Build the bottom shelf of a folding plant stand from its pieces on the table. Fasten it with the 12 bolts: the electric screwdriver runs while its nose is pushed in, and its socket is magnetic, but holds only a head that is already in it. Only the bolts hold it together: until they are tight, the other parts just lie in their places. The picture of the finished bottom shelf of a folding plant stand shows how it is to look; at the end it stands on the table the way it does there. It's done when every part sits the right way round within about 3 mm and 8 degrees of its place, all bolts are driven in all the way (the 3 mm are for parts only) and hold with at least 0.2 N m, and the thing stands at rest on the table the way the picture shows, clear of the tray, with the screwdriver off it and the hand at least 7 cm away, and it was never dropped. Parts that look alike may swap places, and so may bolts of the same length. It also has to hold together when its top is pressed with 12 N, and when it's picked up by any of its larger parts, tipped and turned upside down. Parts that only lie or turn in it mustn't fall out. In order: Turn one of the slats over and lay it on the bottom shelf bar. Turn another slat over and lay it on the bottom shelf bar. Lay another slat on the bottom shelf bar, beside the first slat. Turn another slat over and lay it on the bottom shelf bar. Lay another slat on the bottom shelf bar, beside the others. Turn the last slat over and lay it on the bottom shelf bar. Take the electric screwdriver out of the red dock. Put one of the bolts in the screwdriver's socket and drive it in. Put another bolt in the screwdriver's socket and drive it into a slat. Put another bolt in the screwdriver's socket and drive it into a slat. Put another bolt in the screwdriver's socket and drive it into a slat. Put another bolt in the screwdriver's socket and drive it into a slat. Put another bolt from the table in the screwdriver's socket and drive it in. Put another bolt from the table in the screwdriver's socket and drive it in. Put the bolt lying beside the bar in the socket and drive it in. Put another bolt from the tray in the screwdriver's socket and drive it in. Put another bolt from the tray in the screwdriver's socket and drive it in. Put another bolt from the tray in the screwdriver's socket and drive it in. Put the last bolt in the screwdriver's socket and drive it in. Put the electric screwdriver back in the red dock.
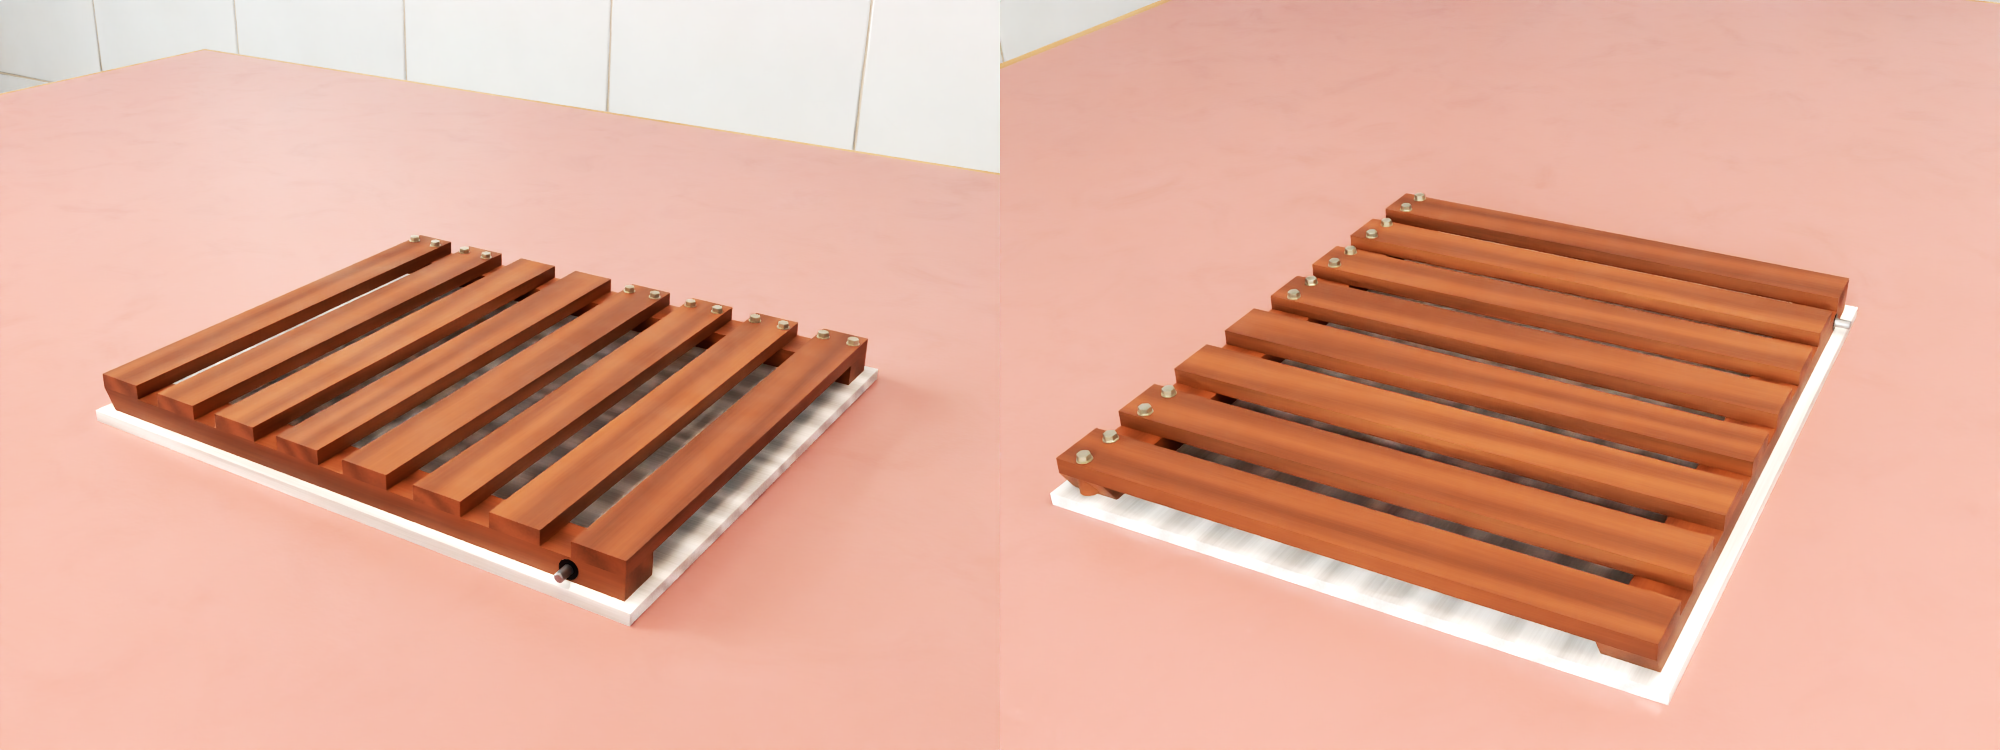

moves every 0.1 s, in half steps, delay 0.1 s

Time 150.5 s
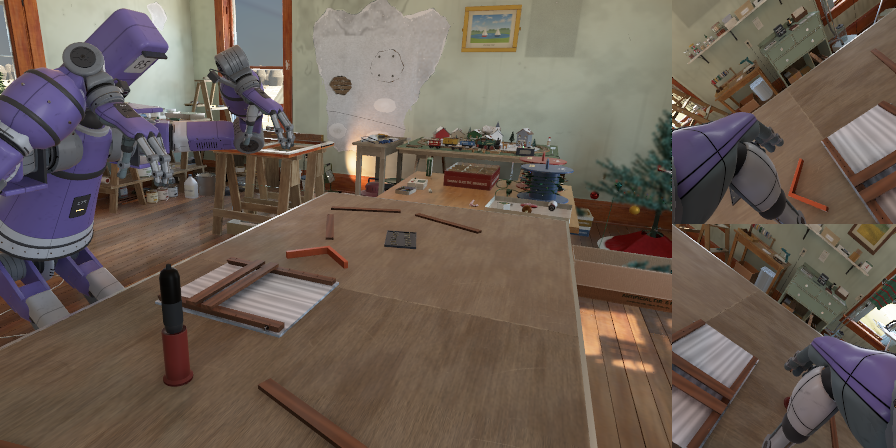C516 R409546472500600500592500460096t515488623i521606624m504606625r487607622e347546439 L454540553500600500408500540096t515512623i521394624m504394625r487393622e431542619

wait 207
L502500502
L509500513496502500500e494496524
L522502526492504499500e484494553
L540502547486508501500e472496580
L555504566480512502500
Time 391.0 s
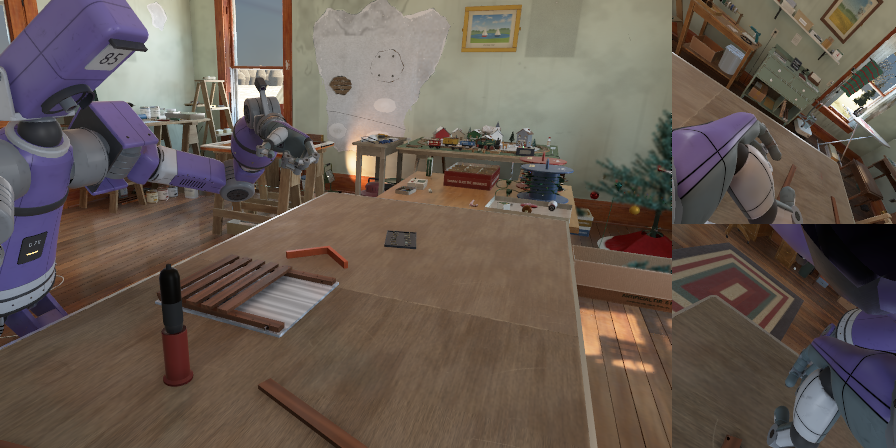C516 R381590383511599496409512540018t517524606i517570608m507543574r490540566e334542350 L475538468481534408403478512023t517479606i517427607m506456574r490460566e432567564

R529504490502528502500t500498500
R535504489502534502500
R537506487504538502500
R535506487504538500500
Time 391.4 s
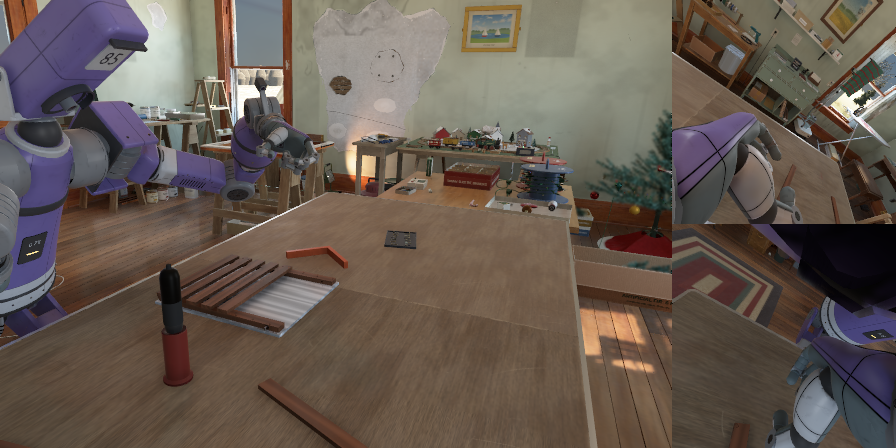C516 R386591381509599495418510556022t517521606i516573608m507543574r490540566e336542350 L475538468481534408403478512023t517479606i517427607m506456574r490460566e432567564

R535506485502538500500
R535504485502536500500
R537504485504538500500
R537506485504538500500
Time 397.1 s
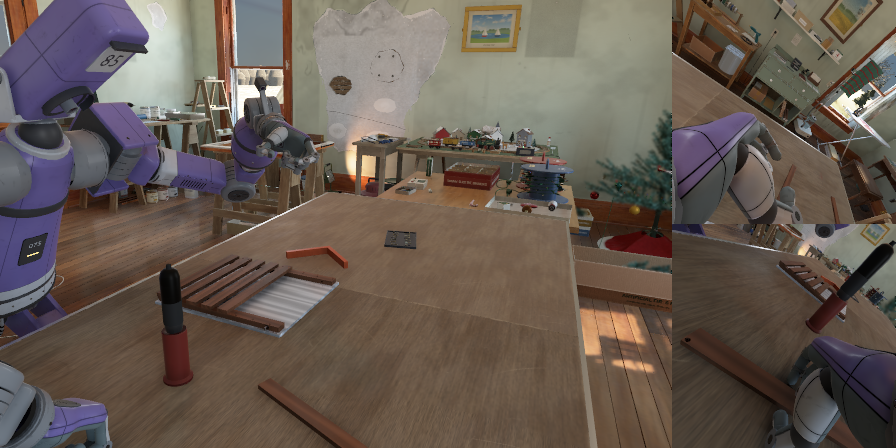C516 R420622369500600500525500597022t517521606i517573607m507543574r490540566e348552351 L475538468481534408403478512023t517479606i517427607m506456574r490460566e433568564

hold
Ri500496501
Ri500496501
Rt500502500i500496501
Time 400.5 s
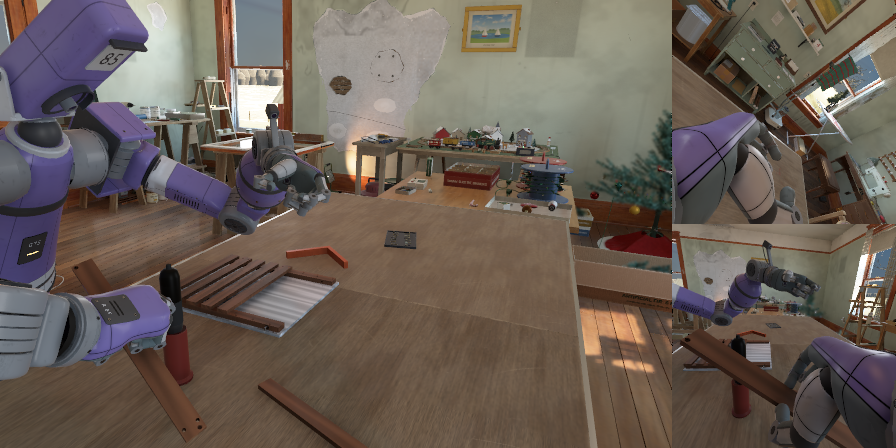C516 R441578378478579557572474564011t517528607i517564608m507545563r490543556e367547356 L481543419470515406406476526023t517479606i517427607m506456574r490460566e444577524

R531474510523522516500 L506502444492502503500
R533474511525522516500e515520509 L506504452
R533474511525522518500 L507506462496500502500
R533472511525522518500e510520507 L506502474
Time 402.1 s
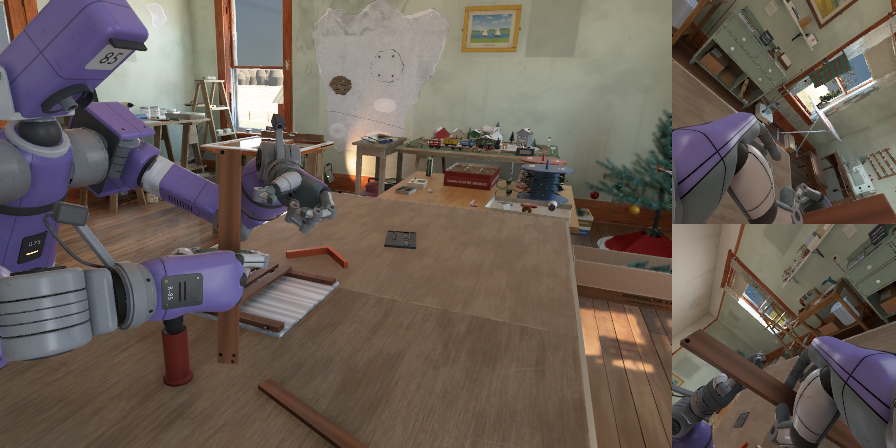C516 R469553389509513599600502491011t517528607i517564608m507545563r490543556e370562360 L484543405467509406408475530023t517479606i517427607m506456574r490460566e444577510

R529474514523524516500
R529472514525524518500
R529472514525522518500
R523478512519516512500
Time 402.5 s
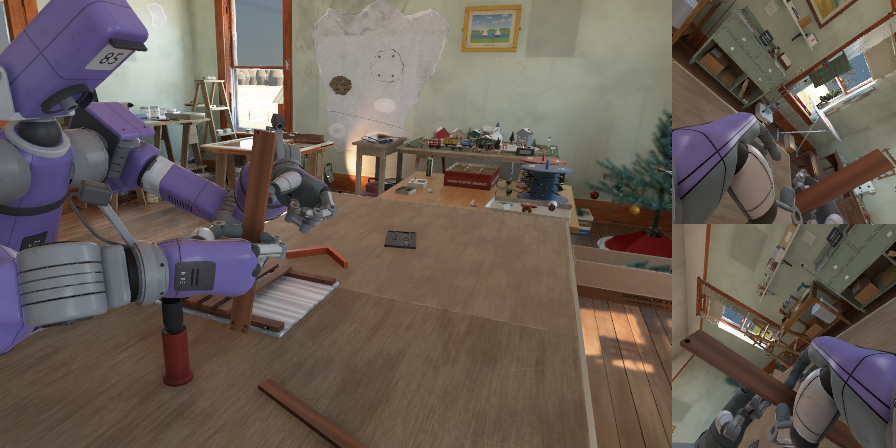C516 R476547392525498597595518476011t517528607i517564608m507545563r490543556e368561359 L483543405467509406408475530023t517479606i517427607m506456574r490460566e444577510

R515484509511512509500
R508494505506506504500
hold
hold
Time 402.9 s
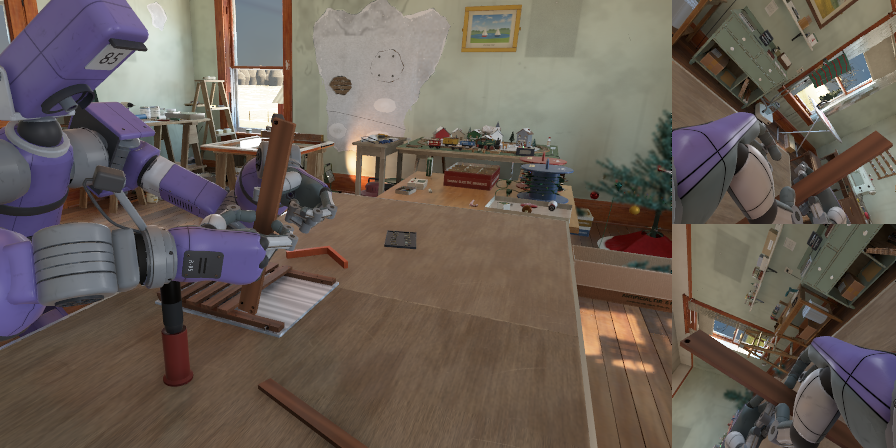C516 R480544393532492594592525471011t517528607i517564608m507545563r490543556e368559358 L483543405467509406408475530023t517479606i517427607m506456574r490460566e444577510

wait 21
Ri501493496
hold
hold
hold
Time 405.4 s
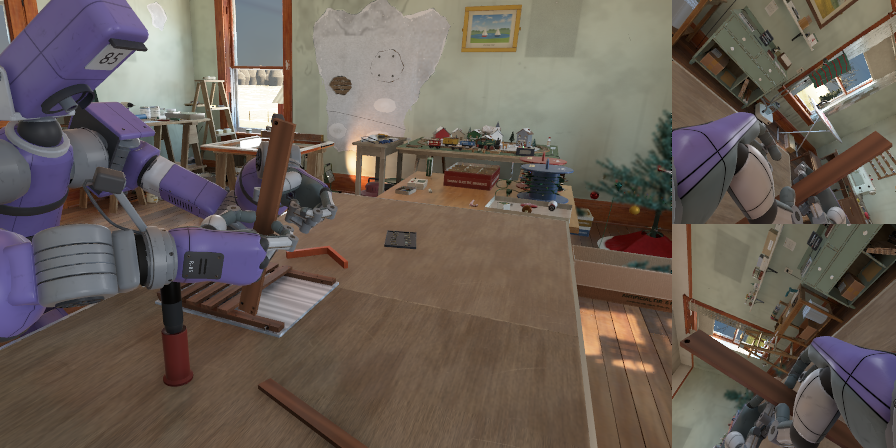C516 R480544393532491594592525471011t517528607i518564608m507545563r490543556e368559358 L484543405467509406408475530023t517479606i517427607m506456574r490460566e444577510

hold
Ri501493497
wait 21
L498500498
L495504492498498500500
L491510481
L484516469498498502500
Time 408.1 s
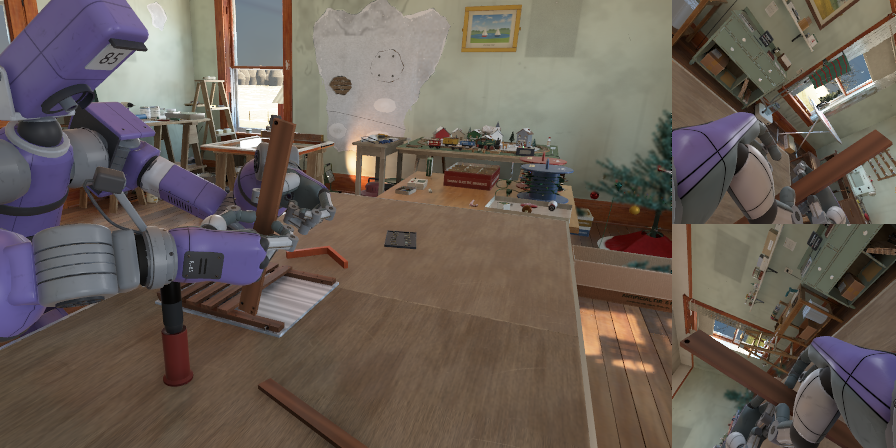C516 R480544393532492594592525471011t517528607i518564608m507545563r490543556e368559358 L483543404468508406408475529023t517479606i517427607m506456574r490460566e444577510

L481520460
L483516465
L488510471498500500500e497502484
L492506475
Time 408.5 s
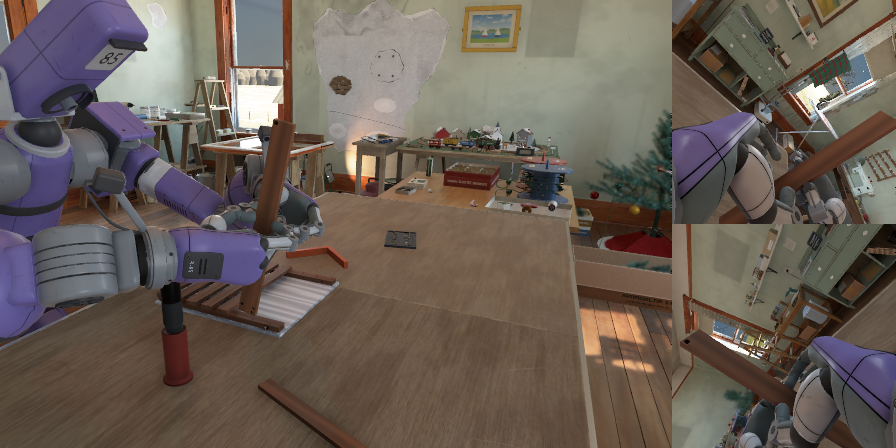C516 R480544393532491594592525471011t517528607i518564608m507545563r490543556e368559358 L479547396468507405408475529023t517479606i517427607m506456574r490460566e442580505

L492502477e503492490
L492500479e504488494
L495500484500498500500e504488496
L497502490
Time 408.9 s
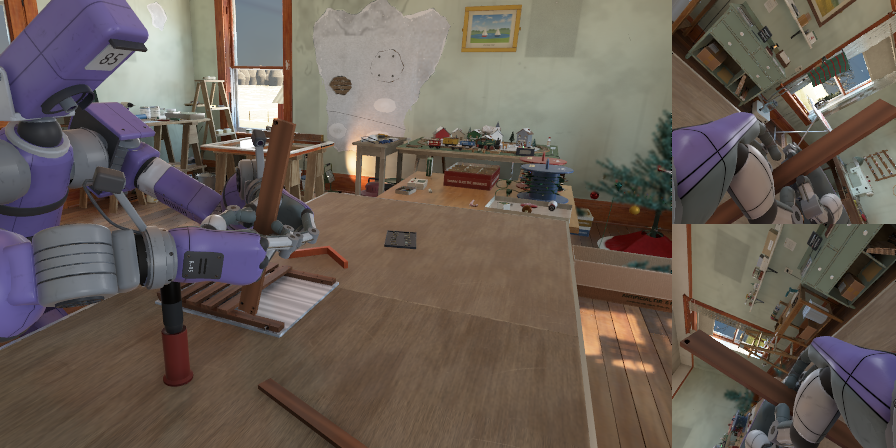C516 R480544393532492594592525471011t517528607i518564608m507545563r490543556e368559358 L478548391468506405408475529023t517479606i517427607m506456574r490460566e442578503

hold
hold
Lt500497500i500502500
Lt500495500i500505501
hold
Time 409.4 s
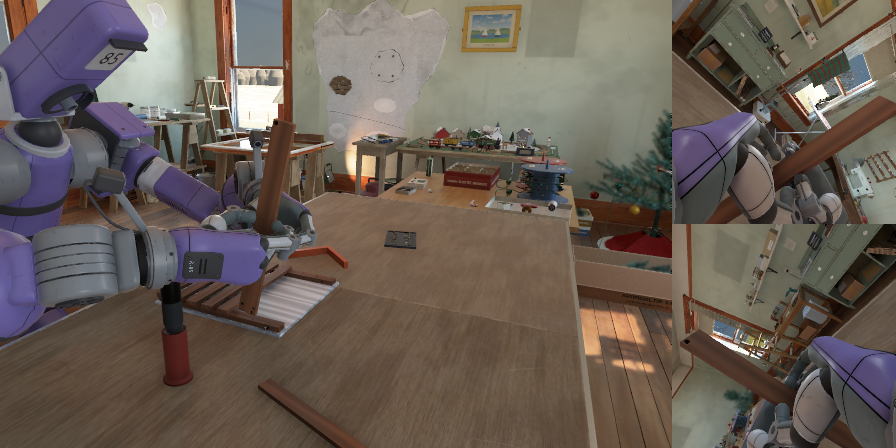C516 R480544393532491594592525471011t517528607i518564608m507545563r490543556e368559358 L477548390469506405407475528021t517478606i517428607m506456574r490460566e443577502

Li501505500
Lt501498500i501505500
Li501505500
Lt500498500i500505500
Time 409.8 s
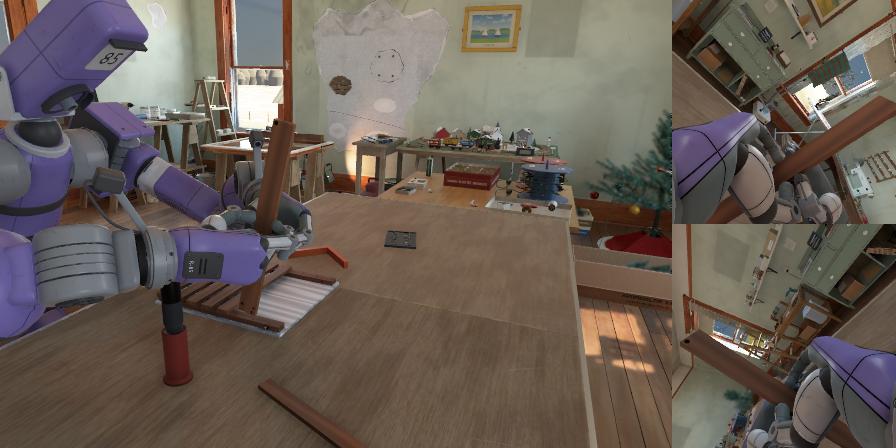C516 R480544393532491594592525471011t517528607i518564608m507545563r490543556e368559358 L478548390469506405407475528014t517474607i518434608m506456574r490460566e443577502

Lt500497500i500499500
Lt500500499i500501499
Lt500499499i501504498r500500499
Lt500497498i501507497m500500497r500500497
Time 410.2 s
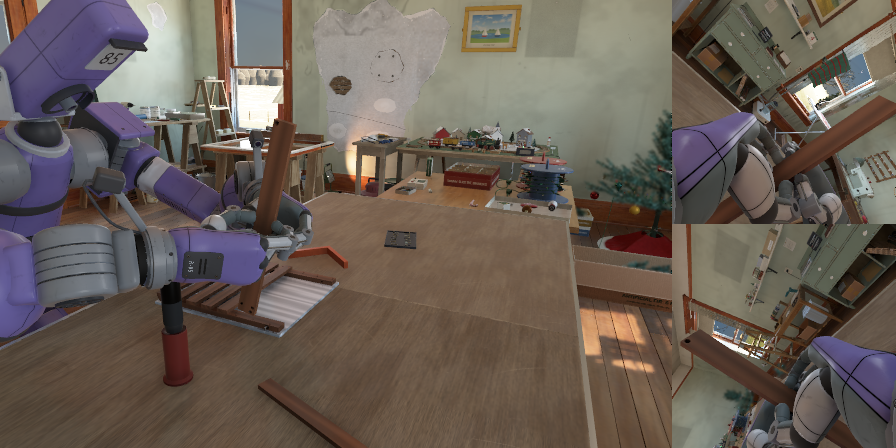C516 R480544393532492594592525471011t517528607i518564608m507545563r490543556e368559358 L478548390469506405407475529012t517473607i518434608m506456574r490460566e443577502

Lt500495498i501508497
Lm500500497r500500497
Lt500495498m500500497r500500497
Li501508497m500500497
Lm500500497r500500497
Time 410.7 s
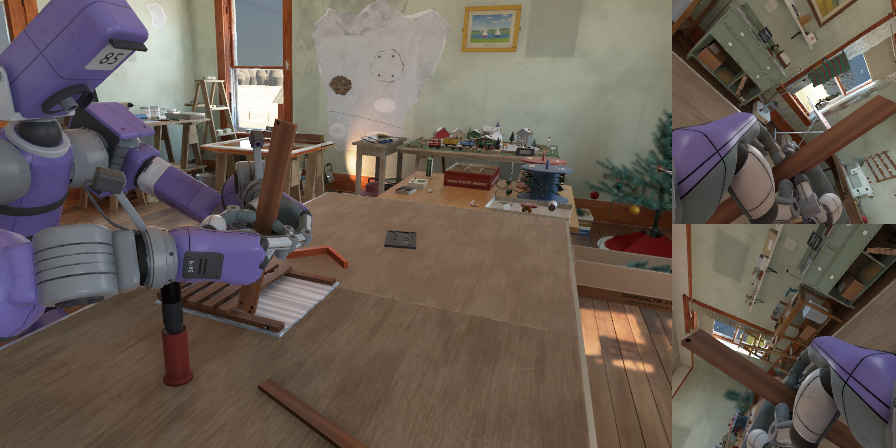C516 R480544393532491594592525471011t517528607i518564608m507545563r490543556e368559358 L478548390469506405407475529011t517472606i517436608m506456570r490460562e443577502

Lm500500497r500499497
Lm500500497
Lm500500497r500499498
Lm500500497r500499498
Rt500504498i501495498 Lm500499498
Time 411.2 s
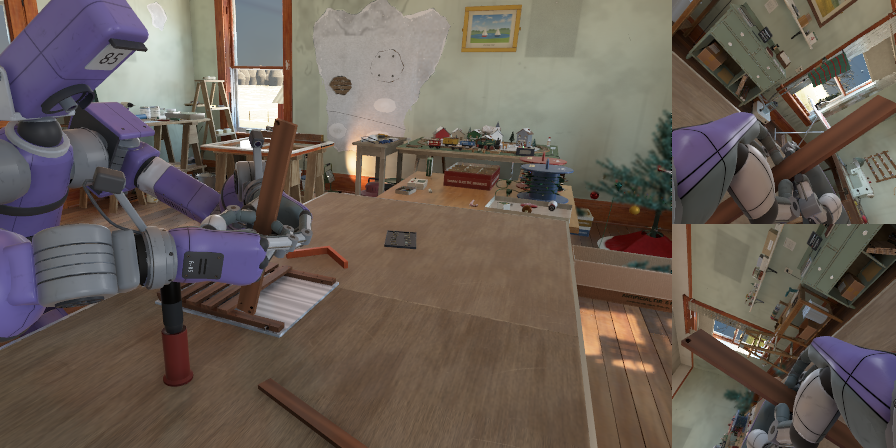C516 R480544393532492594592525471011t517528607i518564608m507545563r490543556e368559358 L478548390469506405407475529011t517472606i517436608m506456565r490459558e443577502

Rt500501500i500499500 Lm500499498r500499499
Rt500499500i500501500 Lr500499499
Rt500498500i500502500
Rt500497500i500502499 Lr500499499
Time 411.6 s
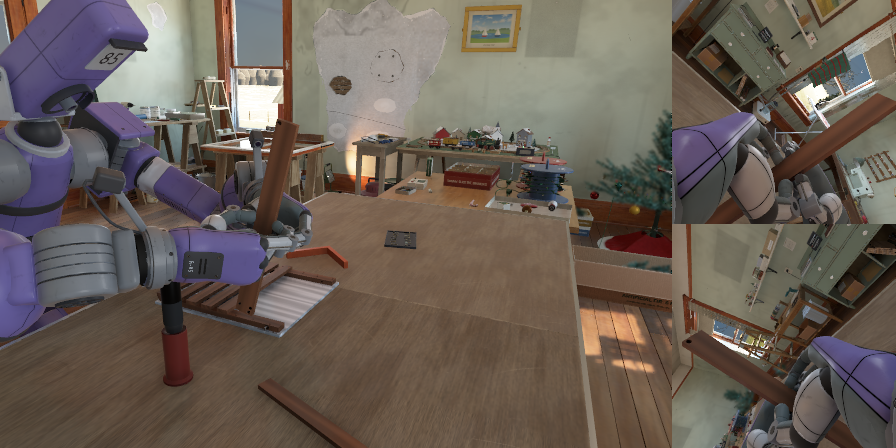C516 R480544393532491594592525471012t517528607i517566608m507545563r490543556e368559358 L478548390469506405407475528011t517472606i517436608m506455563r490458556e443577502

Rt500497500i500502499
Rt499493501i499507500m500499503r500499502
Rt499495500m500499506r500498506
Rr500497507
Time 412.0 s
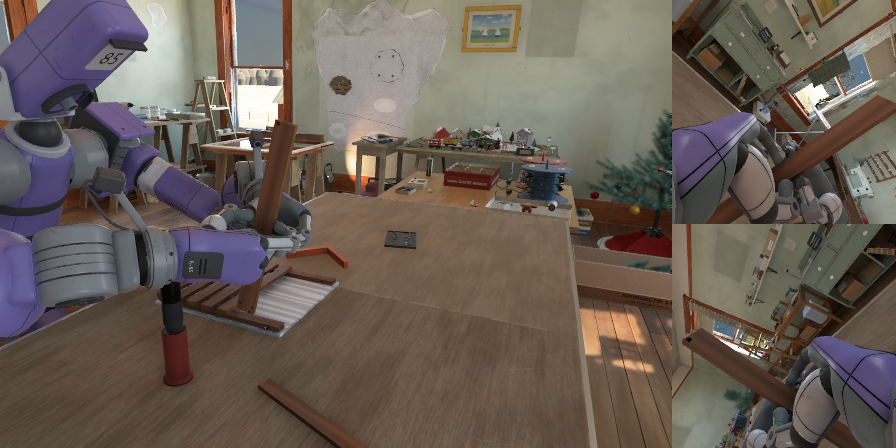C516 R480544393532492594592525471020t517522607i517570607m507544564r490543557e368559358 L477548390469506405407475528011t517472607i517436608m506455563r490457555e443578502

Ri500501500m500500506r500498506
R500500498m500500506r500499505
R498500494
R495502488
